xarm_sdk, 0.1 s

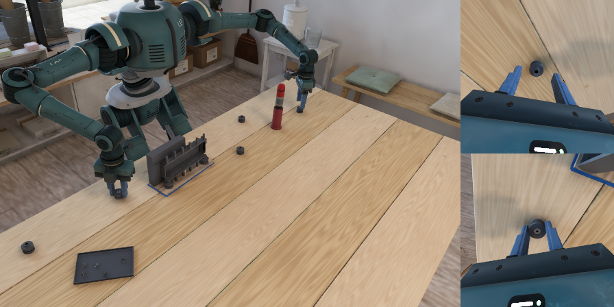R 353 -434 23, 0 0 -100, 84 54 0, 30. L 465 457 48, 0 0 -100, -71 71 0, 58. Base. Camera 1177 -890 850, -51 62 -60, 75 66 4
right.set_servo_cartesian([353.1, -434.4, 23.1, -179.9, -0.1, 122.4])
right.set_gripper_position(234)
left.set_servo_cartesian([464.9, 457.4, 48.4, -179.7, -0.1, -134.8])
left.set_gripper_position(447)
base.move(0.0, 0.0, 0.0)

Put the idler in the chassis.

right.set_servo_cartesian([353.7, -435.2, 33.1, -179.9, -0.1, 122.4])
right.set_gripper_position(157)
base.move(-0.1, -0.2, 0.0)
